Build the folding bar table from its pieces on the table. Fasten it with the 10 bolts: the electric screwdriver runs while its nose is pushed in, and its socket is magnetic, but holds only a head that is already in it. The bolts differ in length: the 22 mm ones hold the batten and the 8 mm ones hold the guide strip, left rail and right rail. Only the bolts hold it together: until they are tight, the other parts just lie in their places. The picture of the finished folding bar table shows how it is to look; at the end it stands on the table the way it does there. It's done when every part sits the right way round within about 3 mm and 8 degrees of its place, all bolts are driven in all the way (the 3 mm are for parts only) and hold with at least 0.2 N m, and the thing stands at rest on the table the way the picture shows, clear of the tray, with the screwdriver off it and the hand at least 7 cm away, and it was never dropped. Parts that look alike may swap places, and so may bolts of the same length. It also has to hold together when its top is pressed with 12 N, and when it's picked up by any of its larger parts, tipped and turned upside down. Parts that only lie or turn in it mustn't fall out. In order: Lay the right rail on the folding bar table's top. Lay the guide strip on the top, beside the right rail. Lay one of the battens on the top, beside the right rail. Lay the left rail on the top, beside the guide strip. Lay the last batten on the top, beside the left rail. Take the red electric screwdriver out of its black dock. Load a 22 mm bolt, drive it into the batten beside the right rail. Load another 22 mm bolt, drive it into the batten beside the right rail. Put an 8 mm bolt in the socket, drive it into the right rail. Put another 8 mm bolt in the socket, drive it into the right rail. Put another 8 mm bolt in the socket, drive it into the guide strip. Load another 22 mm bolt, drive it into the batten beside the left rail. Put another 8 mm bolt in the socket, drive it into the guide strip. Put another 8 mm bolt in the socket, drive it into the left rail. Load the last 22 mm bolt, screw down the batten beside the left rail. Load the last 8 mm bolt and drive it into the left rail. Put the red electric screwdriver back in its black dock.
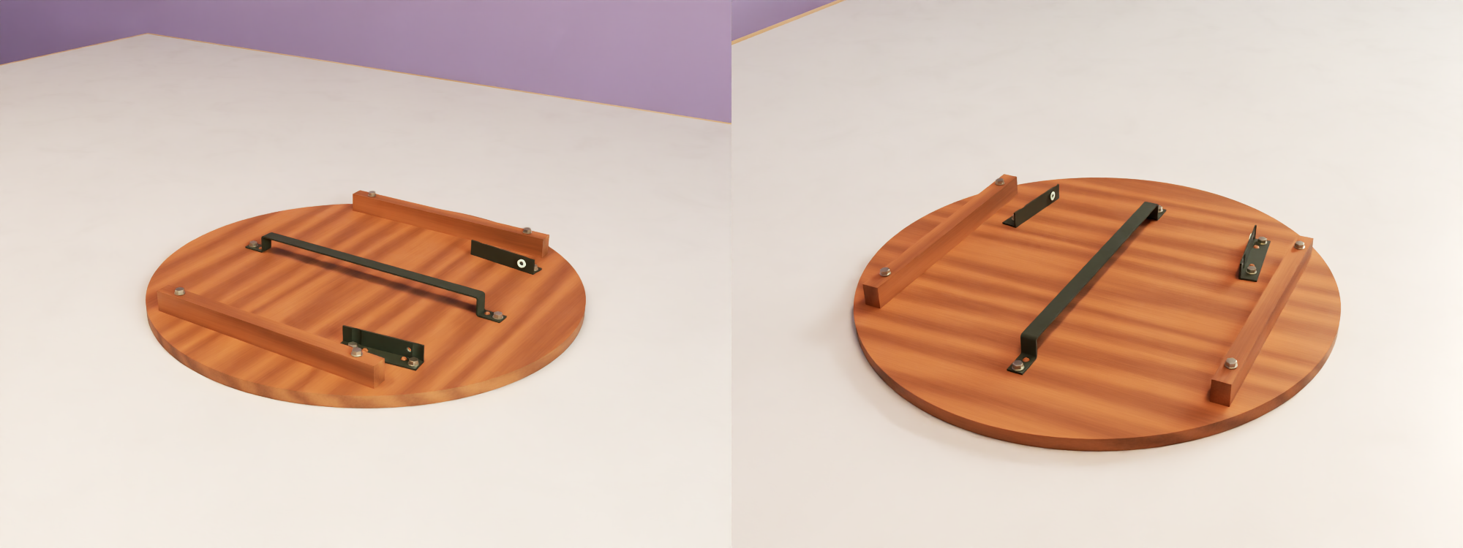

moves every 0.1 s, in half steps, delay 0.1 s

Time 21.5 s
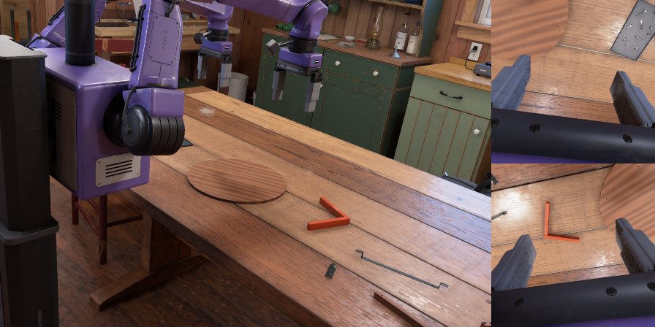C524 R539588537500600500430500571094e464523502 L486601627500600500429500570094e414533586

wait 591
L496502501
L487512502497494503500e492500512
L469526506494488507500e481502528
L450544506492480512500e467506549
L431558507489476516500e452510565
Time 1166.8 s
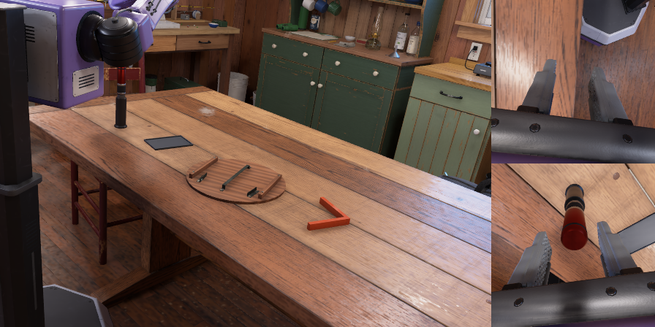C524 R401608688500600502599500517055e444537617 L340624667527591469424500435040e260551637

R500482500
hold
hold
hold
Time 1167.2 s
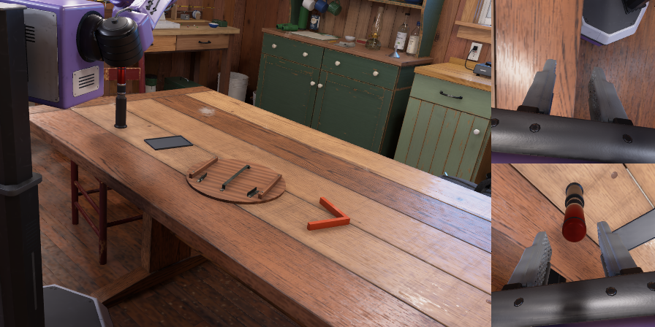C524 R401606688500600502599500517055e444536616 L340624667527591469424500435040e260551637

hold
hold
hold
hold
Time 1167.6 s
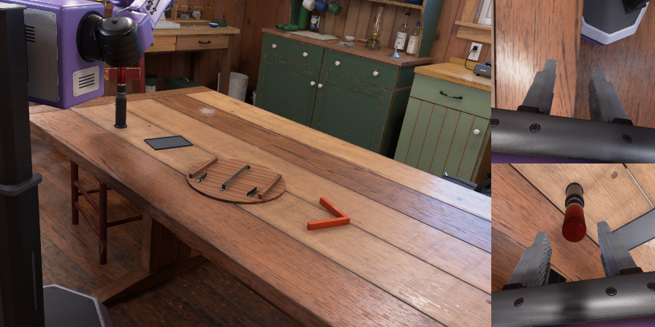C524 R401606688500600502599500517055e444536616 L340624667527591469424500435040e260551637

hold
hold
hold
hold
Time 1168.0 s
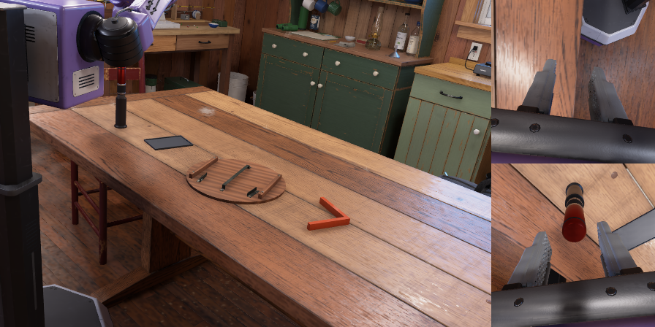C524 R401606688500600502599500517055e444536616 L340624667527591469424500435040e260551637

done
